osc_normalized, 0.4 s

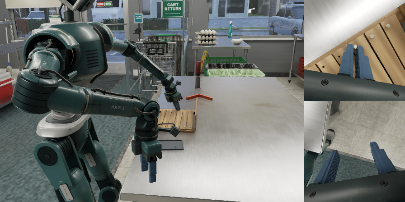R 375 -335 151, 0 0 -100, 50 -87 0, 56. L 423 577 33, 28 27 -92, 69 -73 0, 6. Base. Camera 496 -1068 631, -13 94 -32, 99 13 -2

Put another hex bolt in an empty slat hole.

[0.000, 0.000, 0.000, 0.000, 0.000, 0.000, -0.02, 0.002, 0.000, 0.002, 0.000, 0.000, 0.000, 0.62, 0.000, 0.000, 0.000]
